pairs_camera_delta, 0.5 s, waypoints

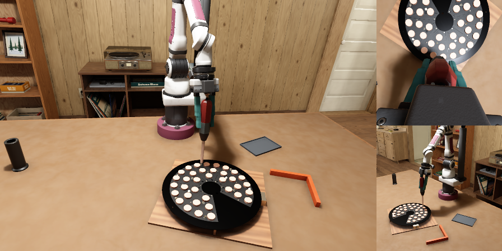R 53 -6 744, 4 98 21, -95 10 -29, 32. Camera 520, 4 -89 -46

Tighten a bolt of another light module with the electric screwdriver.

position x=+2 y=+4 z=+3 rotation rx=+0.1 ry=+0.0 rz=+0.0 grip=-12
